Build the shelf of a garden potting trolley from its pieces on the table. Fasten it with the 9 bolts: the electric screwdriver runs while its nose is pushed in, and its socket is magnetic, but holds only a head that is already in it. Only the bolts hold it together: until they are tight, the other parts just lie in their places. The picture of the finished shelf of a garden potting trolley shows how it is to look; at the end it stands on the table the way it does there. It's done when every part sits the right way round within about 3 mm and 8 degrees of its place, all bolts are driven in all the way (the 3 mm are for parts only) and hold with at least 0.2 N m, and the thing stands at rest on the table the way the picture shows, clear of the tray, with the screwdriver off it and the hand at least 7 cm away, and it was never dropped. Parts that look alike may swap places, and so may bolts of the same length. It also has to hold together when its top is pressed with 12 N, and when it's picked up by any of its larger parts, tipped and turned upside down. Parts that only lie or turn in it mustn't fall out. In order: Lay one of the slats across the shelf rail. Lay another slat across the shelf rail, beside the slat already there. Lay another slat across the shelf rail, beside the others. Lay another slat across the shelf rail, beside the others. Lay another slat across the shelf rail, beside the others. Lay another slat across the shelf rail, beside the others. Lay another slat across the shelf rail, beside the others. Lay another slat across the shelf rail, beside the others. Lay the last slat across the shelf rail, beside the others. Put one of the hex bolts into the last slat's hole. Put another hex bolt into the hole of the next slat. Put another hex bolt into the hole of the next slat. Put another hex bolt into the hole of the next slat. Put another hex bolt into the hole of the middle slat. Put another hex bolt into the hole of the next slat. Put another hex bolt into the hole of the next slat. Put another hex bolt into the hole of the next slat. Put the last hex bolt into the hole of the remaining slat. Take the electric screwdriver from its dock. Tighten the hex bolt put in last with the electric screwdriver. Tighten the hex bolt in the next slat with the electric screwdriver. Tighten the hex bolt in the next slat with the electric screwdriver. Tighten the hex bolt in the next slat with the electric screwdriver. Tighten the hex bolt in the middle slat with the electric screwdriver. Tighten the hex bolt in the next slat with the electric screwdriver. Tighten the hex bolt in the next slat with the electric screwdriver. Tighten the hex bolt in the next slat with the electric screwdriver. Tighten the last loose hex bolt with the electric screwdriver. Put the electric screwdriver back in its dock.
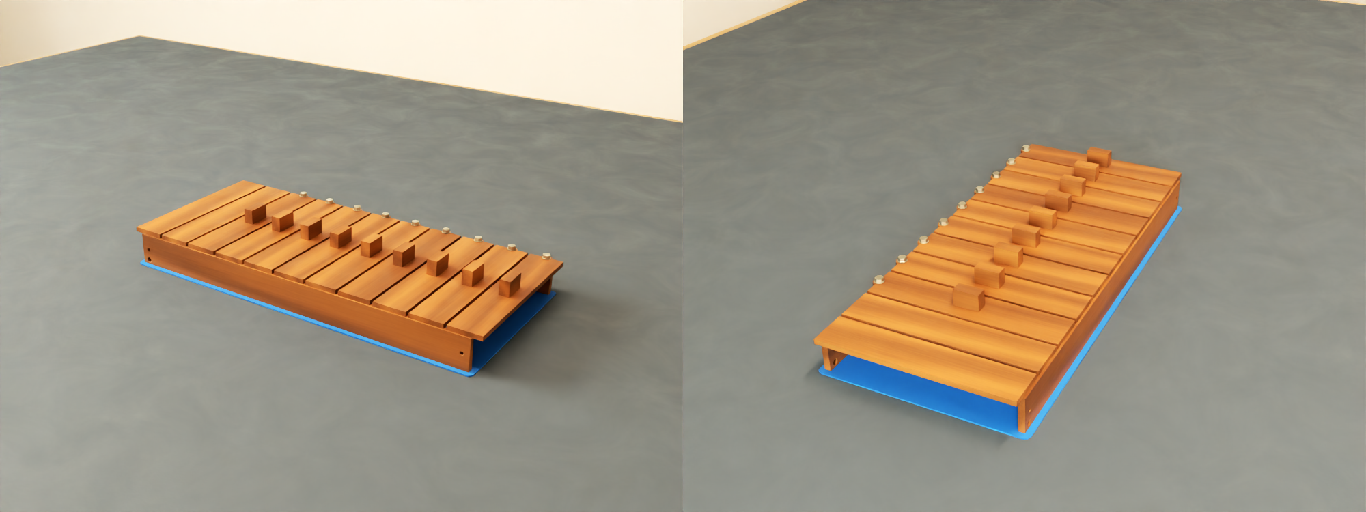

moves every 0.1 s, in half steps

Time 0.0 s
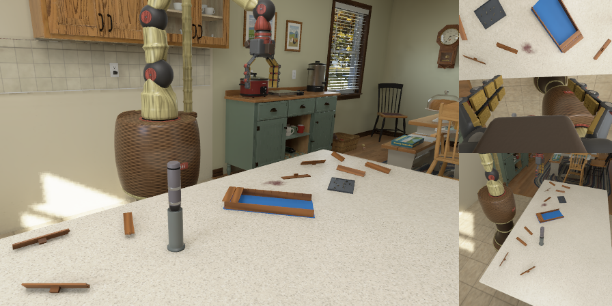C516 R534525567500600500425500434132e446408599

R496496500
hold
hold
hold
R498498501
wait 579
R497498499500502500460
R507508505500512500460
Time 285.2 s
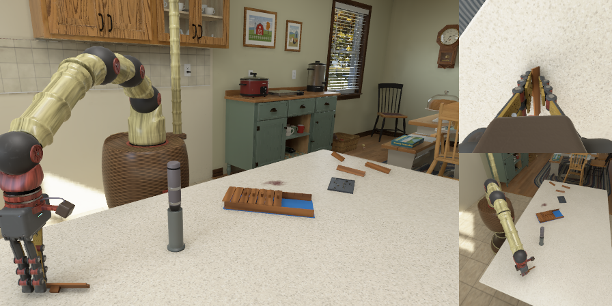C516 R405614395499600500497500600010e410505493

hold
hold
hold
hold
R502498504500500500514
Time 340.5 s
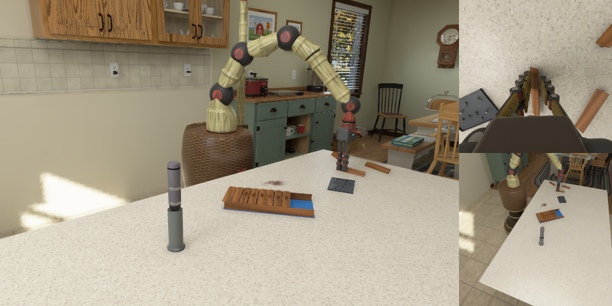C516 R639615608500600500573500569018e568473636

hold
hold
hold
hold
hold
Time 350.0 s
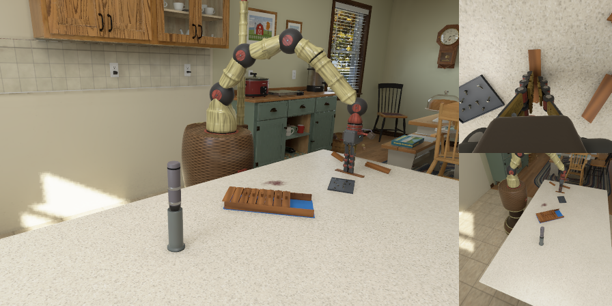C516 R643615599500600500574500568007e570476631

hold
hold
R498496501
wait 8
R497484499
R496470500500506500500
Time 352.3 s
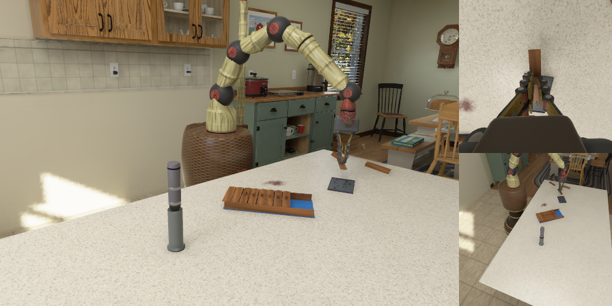C516 R625598578500600500596500474007e556465625

R451496447500564500500
R449496448500564500500
R451496447498564501500
R451496447498562501500
R452496449500562500500
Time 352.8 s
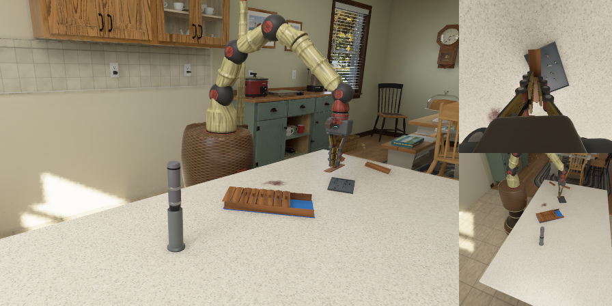C516 R613598565501600500568500426007e550464619

R452496449500564500500
R451496447500564500500
R451498447499564503500
R451498447499564503500
R452496449498562501500
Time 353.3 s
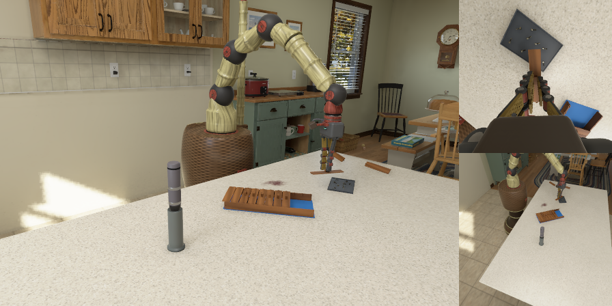C516 R601598551500600500517500401007e544465612

R452496449500562500500
R452496449500564500500
R451496447500564500500
R451496447498564501500
R451496447498564501500
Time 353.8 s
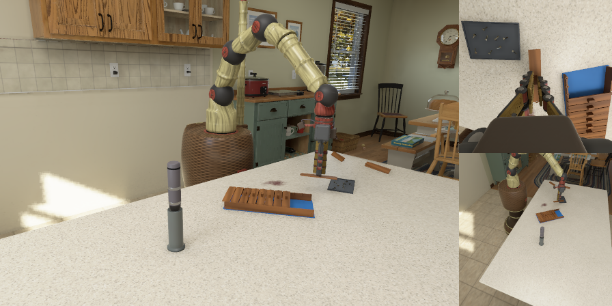C516 R589598538501600500462501408007e539466606

R451498447498564501500
R451496447500562500500
R451496447500562500500
R451498447498564501500
R451498447498564501500
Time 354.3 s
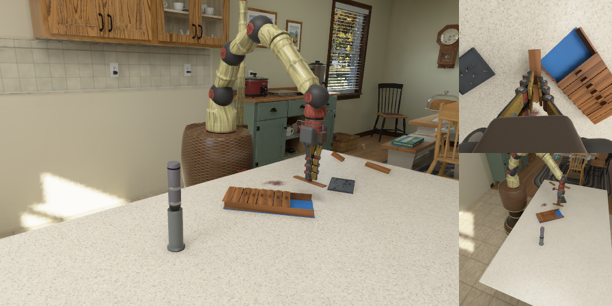C516 R577598524501600500418500442007e533468599

R451498447498564501500
R451500447500564500500
R451502447500564500500
R452504449498562501500
R455504451498558501500
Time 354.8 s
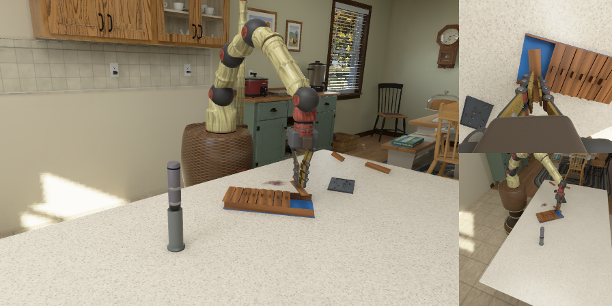C516 R565599510500600500400500495007e528472591

R461506457498552501500
R474508473497536499500
R488510491498520501500
R497506499
R498502501
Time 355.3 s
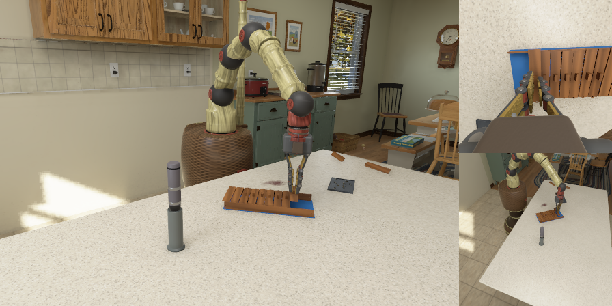C516 R560602504500600499402500518007e526476587

hold
R499500503
hold
R501500502
hold
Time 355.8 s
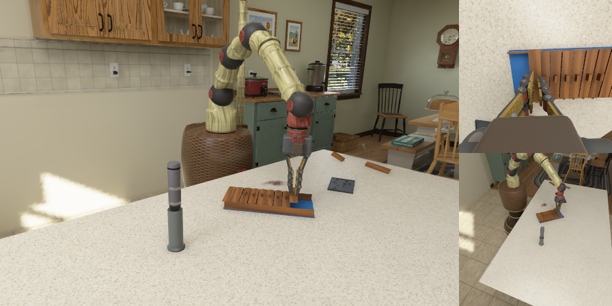C516 R560603504500600499402500517007e526476586

hold
hold
hold
R499496503
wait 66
R502500504
R503504505
R503506505
R503506505
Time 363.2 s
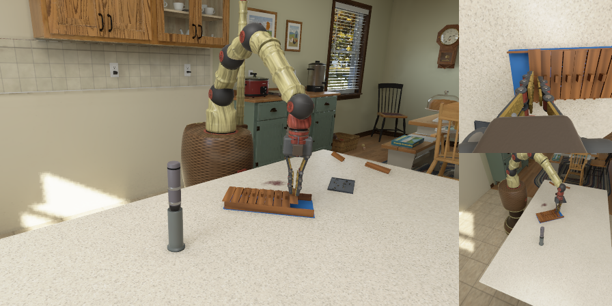C516 R561604505500600499402500517007e526477586

R503504505
R503504505
R505504504499502498500
R505506504
R503504505
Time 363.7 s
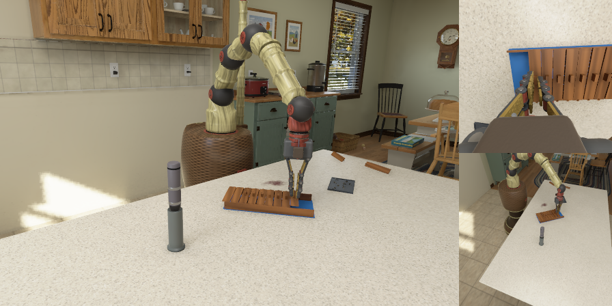C516 R562606505501600499402501518007e527478586

R500504504500500500500
R499504503
R501506502
R501506502
R499496503
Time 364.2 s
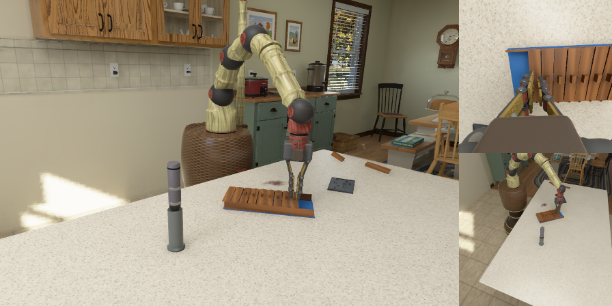C516 R562608506501600499402501518007e527479585

hold
R501496502
hold
hold
R499496503
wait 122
R501496502500500500507
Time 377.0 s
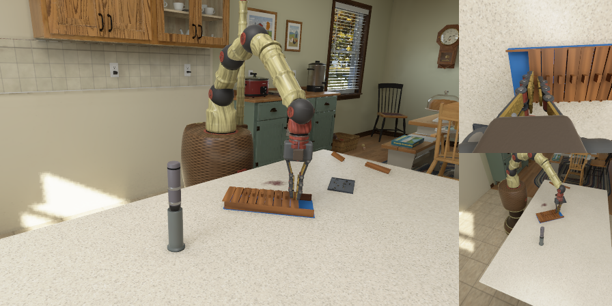C516 R562608506501600499402501518007e527478586

hold
hold
hold
hold
hold
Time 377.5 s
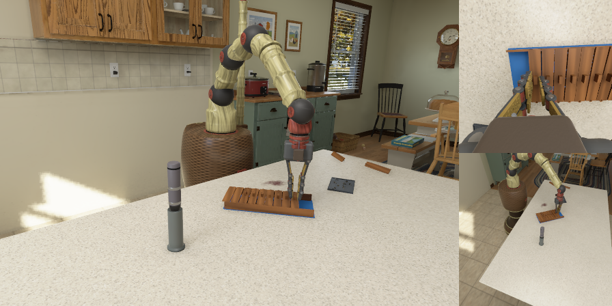C516 R562608505501600499402501518014e527478585

R499494503
R499480503
R504466507
R524456523500496500500
R548458542500492500514
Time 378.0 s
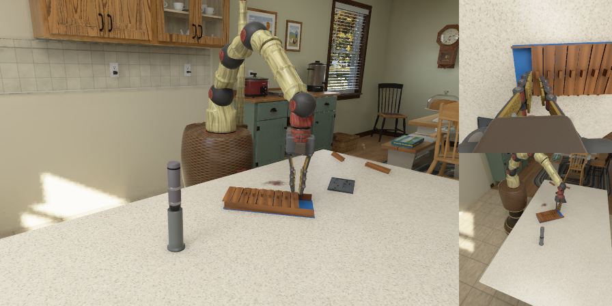C516 R565602508501600499401501516014e527475588

R571466559500488500500
R583478569501488502500
R587490573501486502500
R587494573500486500500
R587496573501486497500
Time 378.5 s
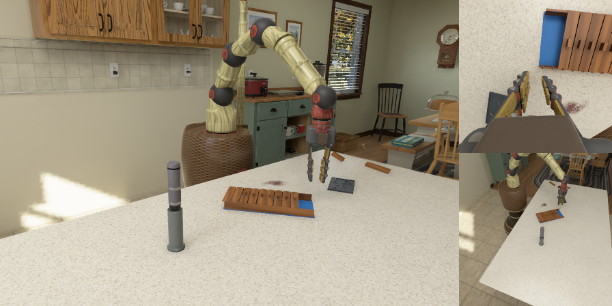C516 R586598525500600499400500505028e537470598

R587494573502486499500
R587498573502484499500
R589496572500484500500
R587498573502484499500
R587498573502486499500
